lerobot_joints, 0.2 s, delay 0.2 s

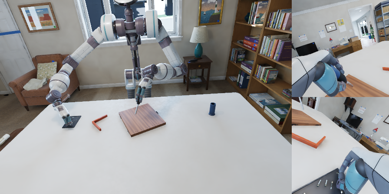R joints 15 58 -22 83 94 -42 -47, 592 -485 19, 6 12 -99, 82 56 12, 0, tips 24 50 133, 28 66 135, 9 55 84. L joints 8 30 -28 129 2 -57 46, 541 67 179, 34 -30 -89, -93 4 -37, 21, tips 22 -36 153, 34 -79 154, 8 -77 154. Torso joints 564. Base. Camera 1546 199 760, -87 -7 -49, -4 100 -9
{"right_j1.pos": 15.2, "right_j2.pos": 57.9, "right_j3.pos": -22.3, "right_j4.pos": 83.4, "right_j5.pos": 93.6, "right_j6.pos": -41.5, "right_j7.pos": -46.9, "right_grip.pos": 0, "right_thumb_x.pos": 24.3, "right_thumb_y.pos": 49.7, "right_thumb_z.pos": 132.7, "right_index_x.pos": 27.7, "right_index_y.pos": 65.6, "right_index_z.pos": 135.2, "right_middle_x.pos": 8.9, "right_middle_y.pos": 54.9, "right_middle_z.pos": 84.0, "left_j1.pos": 8.1, "left_j2.pos": 29.6, "left_j3.pos": -28.2, "left_j4.pos": 129.4, "left_j5.pos": 1.6, "left_j6.pos": -56.8, "left_j7.pos": 46.2, "left_grip.pos": 18, "left_thumb_x.pos": 22.0, "left_thumb_y.pos": -36.3, "left_thumb_z.pos": 152.8, "left_index_x.pos": 34.1, "left_index_y.pos": -79.1, "left_index_z.pos": 154.2, "left_middle_x.pos": 8.4, "left_middle_y.pos": -76.6, "left_middle_z.pos": 153.9, "t1.pos": 563.9, "forward.pos": 0.0, "left.pos": 0.0, "turn_left.pos": 0.0}

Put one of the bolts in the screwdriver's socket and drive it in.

{"right_j1.pos": 17.5, "right_j2.pos": 57.0, "right_j3.pos": -24.1, "right_j4.pos": 86.0, "right_j5.pos": 92.2, "right_j6.pos": -44.2, "right_j7.pos": -39.8, "right_grip.pos": 0, "right_thumb_x.pos": 25.2, "right_thumb_y.pos": 52.6, "right_thumb_z.pos": 131.6, "right_index_x.pos": 28.8, "right_index_y.pos": 63.4, "right_index_z.pos": 133.9, "right_middle_x.pos": 8.9, "right_middle_y.pos": 55.0, "right_middle_z.pos": 84.0, "left_j1.pos": 8.1, "left_j2.pos": 29.6, "left_j3.pos": -28.2, "left_j4.pos": 129.5, "left_j5.pos": 1.7, "left_j6.pos": -56.9, "left_j7.pos": 46.2, "left_grip.pos": 6, "left_thumb_x.pos": 25.4, "left_thumb_y.pos": -67.4, "left_thumb_z.pos": 141.7, "left_index_x.pos": 31.5, "left_index_y.pos": -60.5, "left_index_z.pos": 147.6, "left_middle_x.pos": 7.9, "left_middle_y.pos": -63.9, "left_middle_z.pos": 148.7, "t1.pos": 564.0, "forward.pos": 0.0, "left.pos": 0.0, "turn_left.pos": 0.0}
